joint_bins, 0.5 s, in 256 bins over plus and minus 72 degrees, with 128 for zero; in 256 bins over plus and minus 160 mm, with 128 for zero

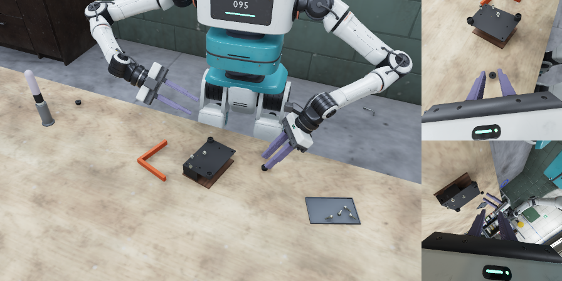R joints 54 66 -69 111 -44 48 154, 398 -90 199, 0 91 -40, -63 31 71, 36. L joints 27 62 -47 116 -105 54 -28, 420 177 45, 23 -52 -82, -91 -40 0, 36. Torso joints 357. Base. Camera 1271 244 918, -70 -22 -68, -29 96 -1

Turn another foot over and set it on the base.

128 128 128 128 128 128 128 72 126 124 126 123 125 126 126 71 128 128 128 128
